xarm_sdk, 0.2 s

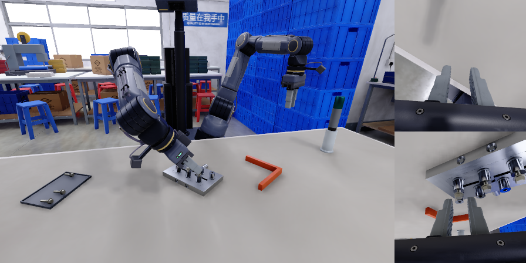R 558 -54 67, -16 63 -76, -97 -25 0, 20. L 332 401 172, 1 0 -100, 50 -86 1, 25. Base. Camera 1046 -164 369, -91 22 -36, 23 97 0
right.set_servo_cartesian([557.7, -54.0, 67.2, -179.7, 40.3, -75.4])
right.set_gripper_position(151)
left.set_servo_cartesian([332.1, 400.9, 172.3, 179.6, -0.3, 30.3])
left.set_gripper_position(197)
base.move(0.0, 0.0, 0.0)

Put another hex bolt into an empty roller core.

right.set_servo_cartesian([556.2, -74.3, 80.3, -179.5, 36.0, -77.7])
left.set_servo_cartesian([332.0, 400.9, 172.4, 179.6, -0.3, 30.3])
base.move(-0.1, 0.0, 0.0)
